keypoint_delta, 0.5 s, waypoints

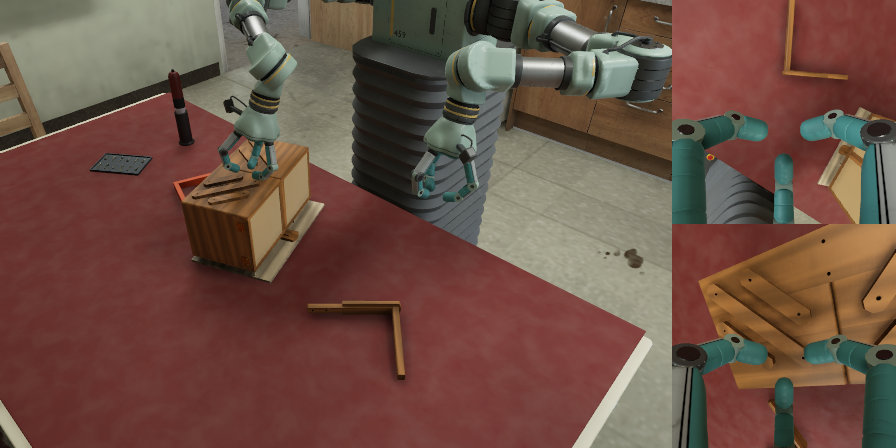R -197 630 1000, -30 94 -13, 88 33 36, 36, tips 0 -25 132, 23 15 134, -22 13 133. L 177 581 837, -22 96 -19, -79 -29 -55, 34, tips 0 25 133, 22 -12 132, -22 -13 133. Base. Camera 835, 0 61 79, 100 1 0

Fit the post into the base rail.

R499489500504502502497499498i499498499m500500500 L445634404494509541524498477t500500500i500500500m500500500 B500500500
